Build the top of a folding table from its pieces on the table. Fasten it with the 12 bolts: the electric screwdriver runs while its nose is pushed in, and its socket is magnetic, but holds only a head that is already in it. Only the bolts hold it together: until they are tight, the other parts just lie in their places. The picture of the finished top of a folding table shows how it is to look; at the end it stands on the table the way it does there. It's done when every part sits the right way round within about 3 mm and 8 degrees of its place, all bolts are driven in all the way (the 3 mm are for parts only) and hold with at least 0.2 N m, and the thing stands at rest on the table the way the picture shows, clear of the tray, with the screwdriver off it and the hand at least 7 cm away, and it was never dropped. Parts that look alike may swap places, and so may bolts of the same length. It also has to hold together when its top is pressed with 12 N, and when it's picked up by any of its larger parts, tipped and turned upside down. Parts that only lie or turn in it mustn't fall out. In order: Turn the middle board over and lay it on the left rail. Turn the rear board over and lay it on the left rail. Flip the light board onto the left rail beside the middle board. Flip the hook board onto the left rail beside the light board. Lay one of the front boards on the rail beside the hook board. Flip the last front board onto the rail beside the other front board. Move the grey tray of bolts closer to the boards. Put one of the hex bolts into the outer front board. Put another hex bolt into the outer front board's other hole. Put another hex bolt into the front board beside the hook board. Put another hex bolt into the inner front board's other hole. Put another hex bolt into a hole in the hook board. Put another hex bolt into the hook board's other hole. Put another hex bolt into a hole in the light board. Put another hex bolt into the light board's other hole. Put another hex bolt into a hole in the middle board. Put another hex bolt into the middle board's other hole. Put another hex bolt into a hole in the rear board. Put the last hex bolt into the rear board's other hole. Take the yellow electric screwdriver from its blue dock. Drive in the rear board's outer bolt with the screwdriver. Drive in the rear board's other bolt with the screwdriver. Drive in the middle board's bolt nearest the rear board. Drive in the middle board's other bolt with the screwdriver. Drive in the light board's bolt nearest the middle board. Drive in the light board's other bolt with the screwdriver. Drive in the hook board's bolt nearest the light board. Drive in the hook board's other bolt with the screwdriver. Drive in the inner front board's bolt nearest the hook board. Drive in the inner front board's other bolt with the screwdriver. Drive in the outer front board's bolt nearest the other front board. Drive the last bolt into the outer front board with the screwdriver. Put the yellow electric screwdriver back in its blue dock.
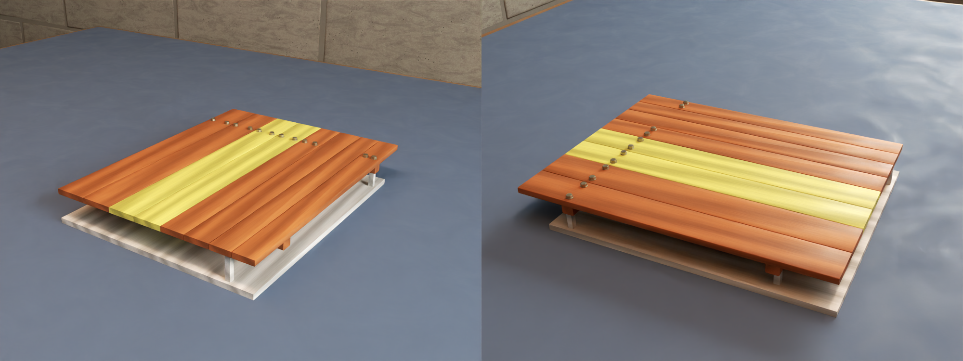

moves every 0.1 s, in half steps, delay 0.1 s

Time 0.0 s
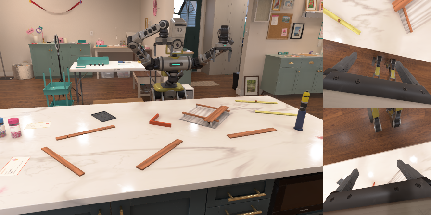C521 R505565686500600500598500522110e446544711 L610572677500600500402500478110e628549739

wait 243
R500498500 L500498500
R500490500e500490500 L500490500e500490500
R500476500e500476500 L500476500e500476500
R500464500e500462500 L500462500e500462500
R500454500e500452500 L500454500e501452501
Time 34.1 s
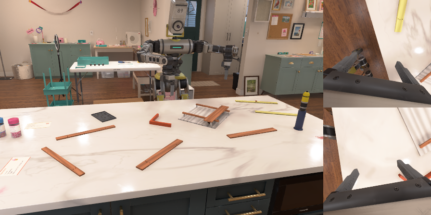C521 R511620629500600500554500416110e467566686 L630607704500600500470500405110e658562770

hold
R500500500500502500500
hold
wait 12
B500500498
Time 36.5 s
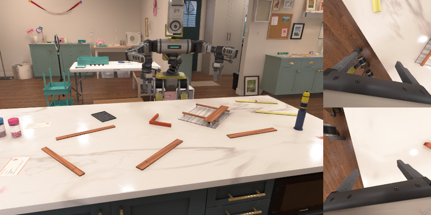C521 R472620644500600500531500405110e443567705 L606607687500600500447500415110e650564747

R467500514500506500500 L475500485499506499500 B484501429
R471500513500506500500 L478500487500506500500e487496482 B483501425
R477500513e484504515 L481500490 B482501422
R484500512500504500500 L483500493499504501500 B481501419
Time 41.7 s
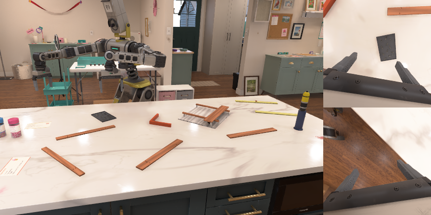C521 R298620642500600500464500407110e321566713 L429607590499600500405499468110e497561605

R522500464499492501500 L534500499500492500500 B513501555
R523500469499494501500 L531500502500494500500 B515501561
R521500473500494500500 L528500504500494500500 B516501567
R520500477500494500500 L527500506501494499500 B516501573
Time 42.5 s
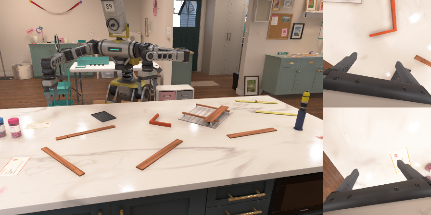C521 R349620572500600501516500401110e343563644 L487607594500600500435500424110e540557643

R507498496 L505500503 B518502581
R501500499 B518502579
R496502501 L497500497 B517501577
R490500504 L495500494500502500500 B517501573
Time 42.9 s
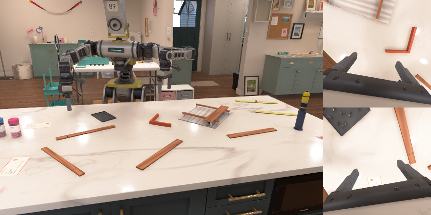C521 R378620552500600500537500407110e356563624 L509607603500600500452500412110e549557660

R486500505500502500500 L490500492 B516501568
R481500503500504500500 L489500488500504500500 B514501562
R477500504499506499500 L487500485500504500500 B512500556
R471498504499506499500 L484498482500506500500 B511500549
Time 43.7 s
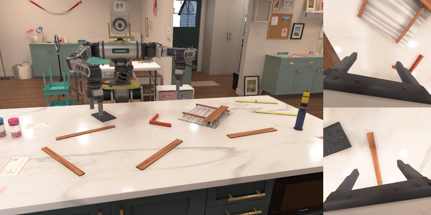C521 R417620535500600500558500419110e373565593 L531607616500600500475500403110e556560684

R455500503500508500500 L478500469500508500500
R455500503500508500500 L477498472499508499500
R467500502500506500500 L484500479499506499500
R484500503 L493502490
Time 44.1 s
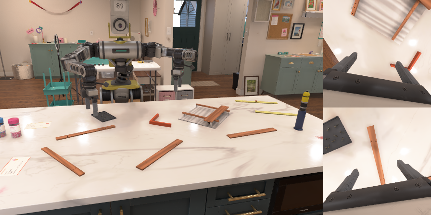C521 R409620535500600500555500416110e366566593 L527607611500600499471500404110e555562678

R496500501500502500500 L499500496
hold
hold
R500500500 L500500500500502500500
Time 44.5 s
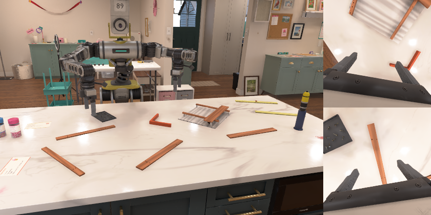C521 R408620535500600500554500416110e364566593 L527607610500600500470500404110e555562677

hold
hold
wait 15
R500500500500502500460
R499502499500510500460
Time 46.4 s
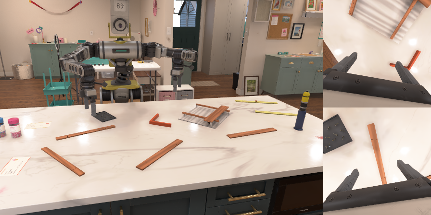C521 R408620535500600500554500416110e364566593 L527607610500600500470500405110e555562677

R499506499500520500460
R497508497500534500475
R495510497500548500500
R493514495500564500500
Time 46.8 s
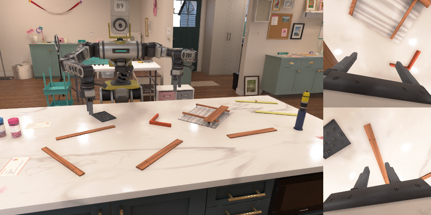C521 R408621535500600500536500407045e364567593 L527607610500600500470500405110e555562677

R492516494500574500500
R492516494500578500500
R490516492499578499500
R490518492499578499500
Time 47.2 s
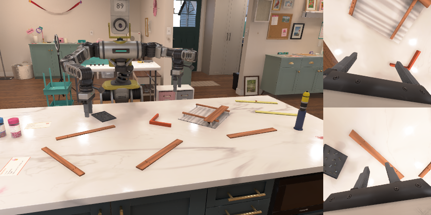C521 R406624534500600500489500401045e365568593 L527607610500600500470500405110e555562677

R490518492500578500500
R492518494500578500500
R492516494500578500500
R492518494500578500500
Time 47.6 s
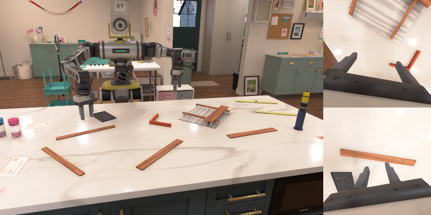C521 R404628532500600500436500423045e365570593 L527607610500600500470500405110e555562677

R492518494500578500500
R492518494500578500500
R492516491500578500500
R492516491500578500500
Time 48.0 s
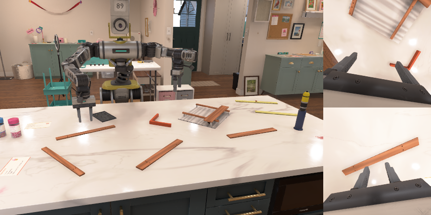C521 R402631531500600500404500471045e367572594 L527607610500600500470500405110e555562677

R490516492500578500500
R490518492500578500500
R492518494500578500500
R492516494500578500500
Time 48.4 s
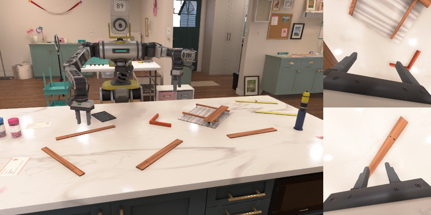C521 R400636529500600500407500536045e369573594 L527607610500600500470500405110e555562677

R490516492500574500500
R492520494500562500500
R495524497499550501500
R497526497499534501500
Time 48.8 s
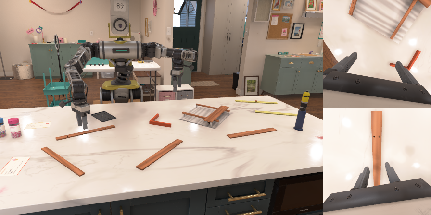C521 R398639528501600500432500574045e371574594 L527607610500600500470500405110e555562677

R499528499500518500500
R501528499500508500500
R500524500
R500516500
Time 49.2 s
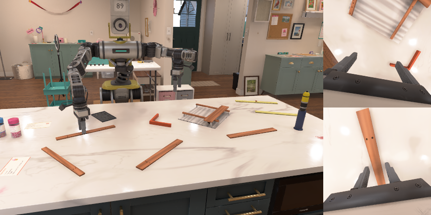C521 R398646528500600500447500585045e376576595 L527607610500600500470500405110e555562677

R500510500
R500504500
hold
hold
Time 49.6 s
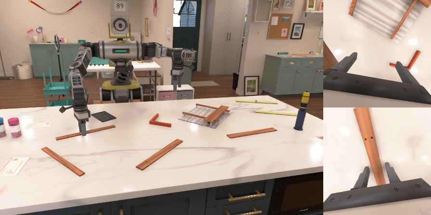C521 R398647528500600500446500584045e377577595 L527607610500600500470500405110e555562677

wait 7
R500500500500500500488
R500498500
R500494500
R500494500500498500500
hold
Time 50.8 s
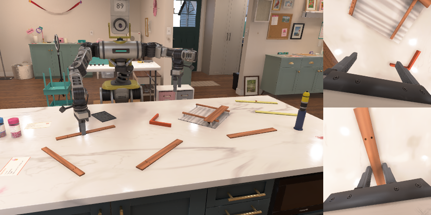C521 R398647528500600500446500584033e376577595 L527607610500600500470500405110e555562677

hold
R501500499500500500495
hold
hold
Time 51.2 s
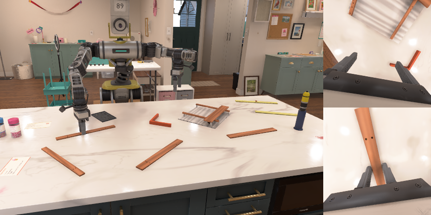C521 R398646528500600500446500584028e376576595 L527607610500600500470500405110e555562677

R500500500500500500495
hold
R500500500500500500490
R500500500500500500490
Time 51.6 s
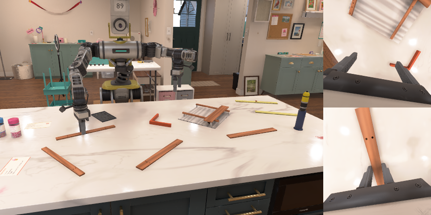C521 R398646528500600500446500584026e376576595 L527607610500600500470500405110e555562677

R500500500500500500490
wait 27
R500498500 L499500499500498500460
R500490500 L495498497498492504460
R497478500 L486494494498484510471
R497464500 L477492489498472515500
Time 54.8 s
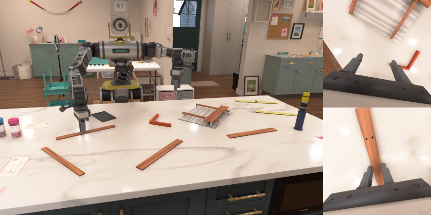C521 R398646528500600500446500584026e376576595 L527607610499600499472499404070e555562677

R500450500 L467488484499462520500
R503438503501500499500 L459484481500454527500
R508430509502500493500 L453482478503448530500
R518430517504496486500 L453482478505446533500
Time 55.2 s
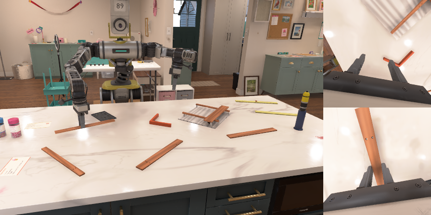C521 R398636528500600500446500584026e370573594 L520605607485599496499496400067e554563675

R533436527507492475500e460498504 L452480476508448533500
R547438541508490464500 L455480476511448533500e498504491
R558440553508488452500 L455480476514450533500
R565440560509486447500 L455482476515450535500
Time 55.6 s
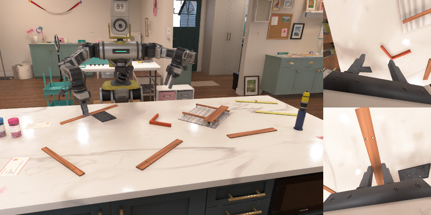C521 R405621533518598504442507581026e360572594 L510600602464593492538507408067e554564673

R570442563507484442500 L455484476519452536500
R572438562506486441500 L456480478522454537500
R570434563505486439500e476546524 L453478478524456535500
R570432563505488439500 L453478478526456535500
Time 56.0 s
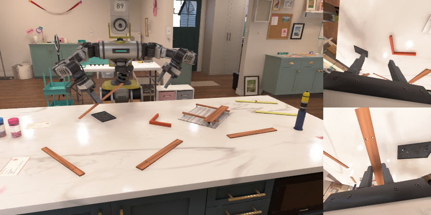C521 R419608546554583511441528576026e350578599 L500596597444582488563532429067e553566671

R567434563505490439500 L456478478529458538500
R566434562502490439500 L457478479532462539500
R563432561499492439500 L457478479532464539500
R562428560499492439500 L457478479535466539500
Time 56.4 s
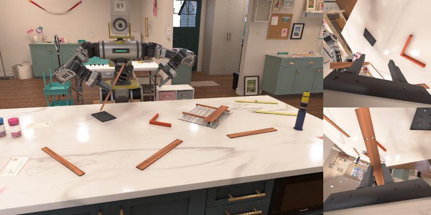C521 R436591562586547519455554571026e348591607 L489591592426565484566567465067e551569668

R556430557499494442500 L456478481538468539500
R548440548498498450500 L456476481538470539500
R539454538499500460500 L457476479539474540500
R528468526499498472500 L459474478542478540500
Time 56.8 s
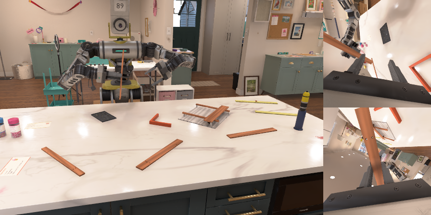C521 R446579572597514521475567570026e351600611 L480587588415549481550586496067e550571666

R516482515499498484500 L459476478543480539500
R507492507499500493500 L457476479543482539500
L459476481545484541500
L462478478545488541500
